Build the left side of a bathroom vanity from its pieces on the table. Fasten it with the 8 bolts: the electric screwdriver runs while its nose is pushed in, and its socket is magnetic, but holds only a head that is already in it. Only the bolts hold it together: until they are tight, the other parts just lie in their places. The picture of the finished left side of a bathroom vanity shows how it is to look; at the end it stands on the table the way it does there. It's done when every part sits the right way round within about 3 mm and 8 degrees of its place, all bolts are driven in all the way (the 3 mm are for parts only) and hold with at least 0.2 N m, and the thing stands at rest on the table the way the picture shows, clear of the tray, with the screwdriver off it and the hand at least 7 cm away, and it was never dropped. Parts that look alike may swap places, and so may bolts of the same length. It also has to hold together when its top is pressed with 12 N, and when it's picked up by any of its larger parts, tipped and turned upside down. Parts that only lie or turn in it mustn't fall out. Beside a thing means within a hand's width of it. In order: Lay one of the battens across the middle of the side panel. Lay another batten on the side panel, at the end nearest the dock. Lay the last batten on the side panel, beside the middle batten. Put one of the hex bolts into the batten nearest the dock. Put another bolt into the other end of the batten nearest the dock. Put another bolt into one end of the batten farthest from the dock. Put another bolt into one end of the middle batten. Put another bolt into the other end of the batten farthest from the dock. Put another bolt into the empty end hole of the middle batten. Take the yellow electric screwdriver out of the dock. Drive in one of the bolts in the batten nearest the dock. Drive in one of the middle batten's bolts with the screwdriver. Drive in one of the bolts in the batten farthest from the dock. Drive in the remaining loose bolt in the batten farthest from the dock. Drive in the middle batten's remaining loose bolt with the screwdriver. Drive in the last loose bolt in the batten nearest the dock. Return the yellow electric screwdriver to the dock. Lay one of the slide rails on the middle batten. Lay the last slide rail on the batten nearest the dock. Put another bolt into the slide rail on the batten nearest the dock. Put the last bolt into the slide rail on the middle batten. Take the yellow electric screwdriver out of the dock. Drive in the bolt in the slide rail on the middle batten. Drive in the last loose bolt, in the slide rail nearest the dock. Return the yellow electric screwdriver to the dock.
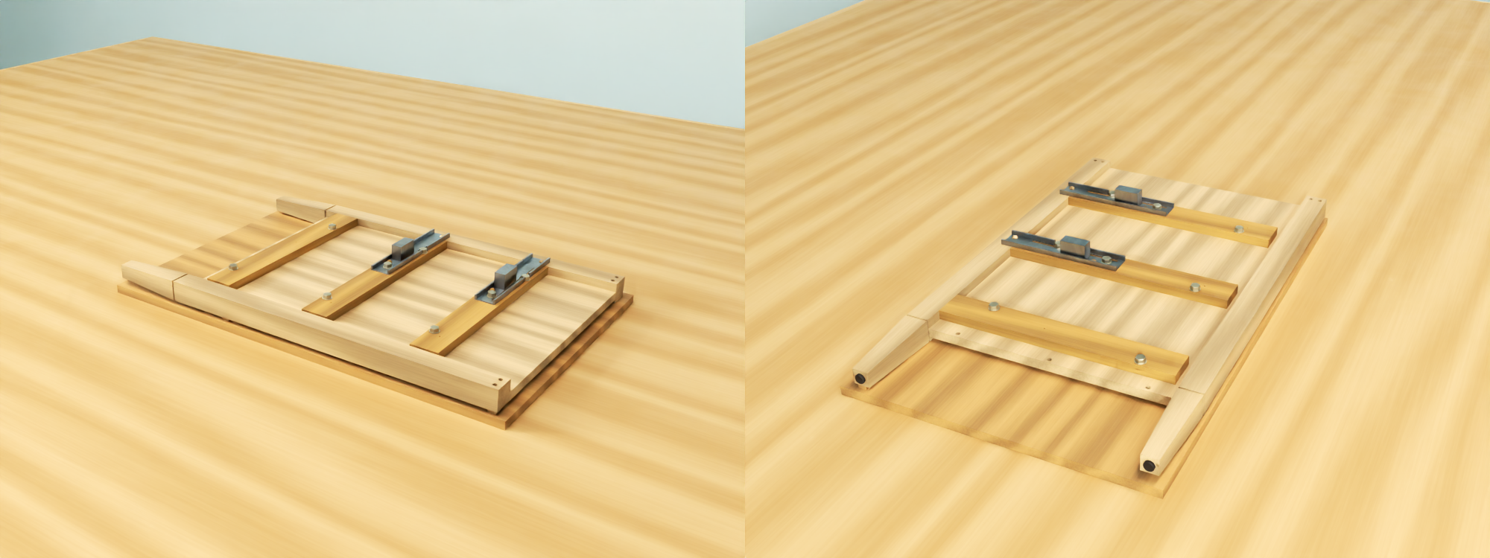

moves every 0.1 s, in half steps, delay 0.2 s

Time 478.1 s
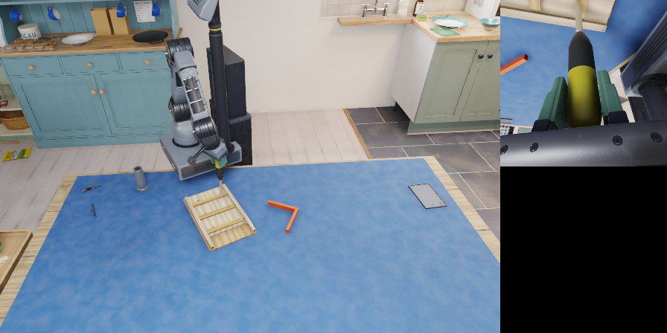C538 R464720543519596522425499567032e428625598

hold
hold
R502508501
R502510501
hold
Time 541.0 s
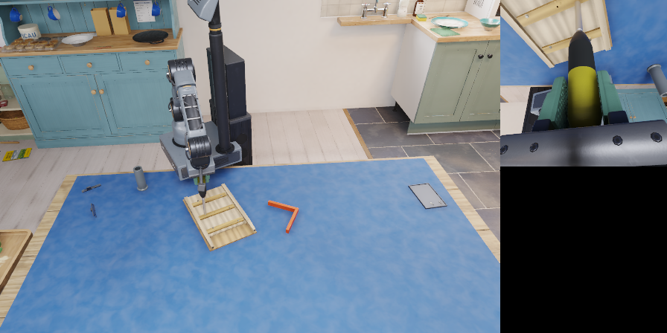C538 R447719516489595529405499469032e432637576

hold
hold
hold
hold
hold
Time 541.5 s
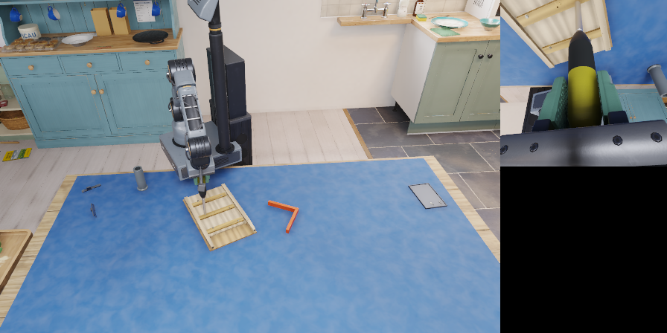C538 R447720516489595529405499469032e432637576

hold
hold
hold
R500508500
R500510500
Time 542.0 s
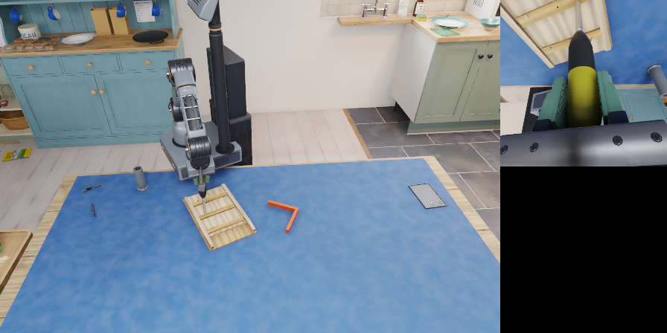C538 R447720516489595529405499469032e432637576

hold
R499508502
hold
R499508502
hold
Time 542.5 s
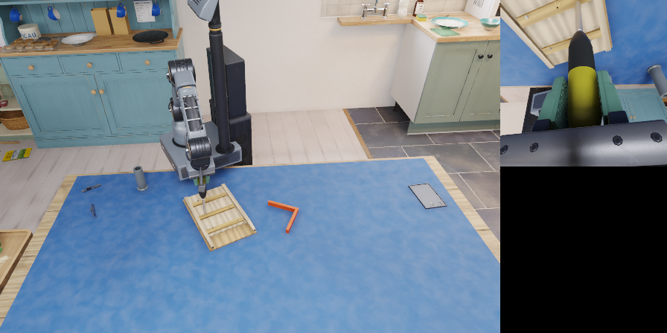C538 R447720516489595529405499469032e432637575

R499510502
hold
hold
hold
hold
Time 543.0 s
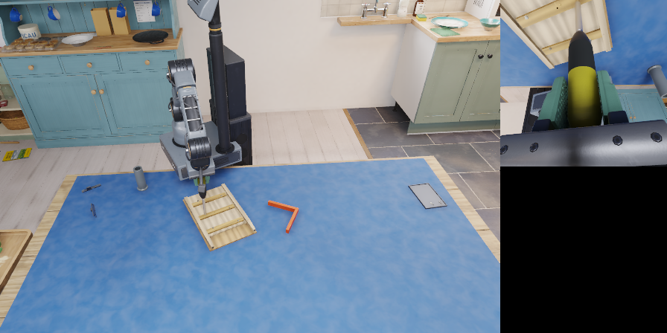C538 R447720516489595529405499469032e432637575

R499510502
hold
hold
hold
hold
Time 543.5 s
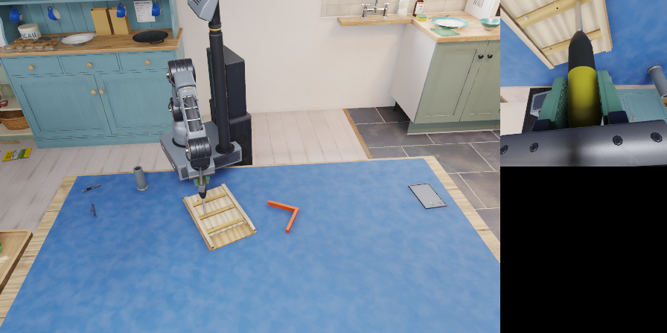C538 R447721516489595529405499469032e432637575

R499510502
hold
hold
hold
hold
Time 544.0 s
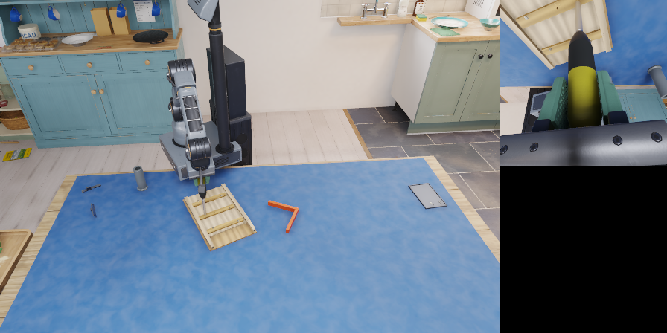C538 R447721516489595529405499469032e432637575

R499510502
hold
hold
hold
hold
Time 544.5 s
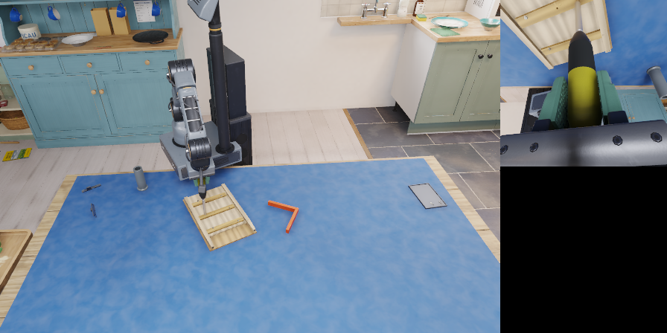C538 R447721516489595529405499468032e432637575

R502510501
hold
R499510502
R499510502
hold
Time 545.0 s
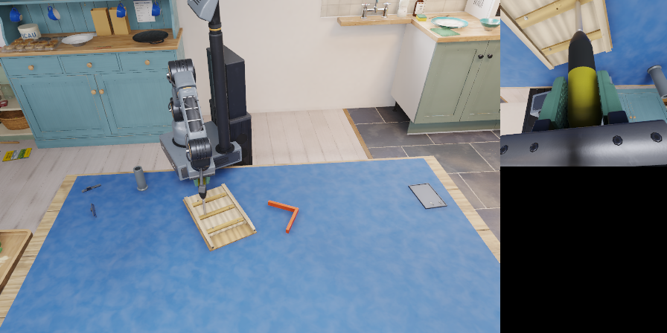C538 R447721516489595529405498469032e432637575

hold
hold
hold
hold
hold
hold
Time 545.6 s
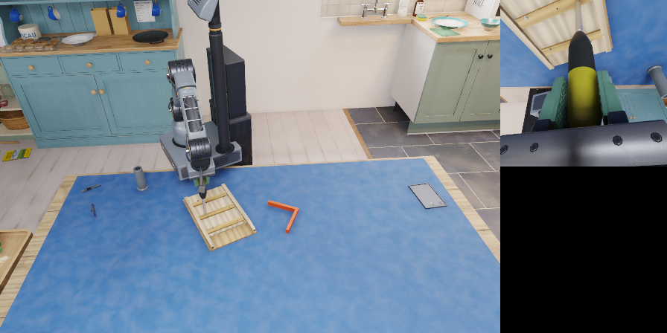C538 R447721516489595529405498469032e432637575

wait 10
R500506503
R500502503
R500498503
R498498503501500498500
R487500500503500492500
R477502494505500484500
R465506490509500476500
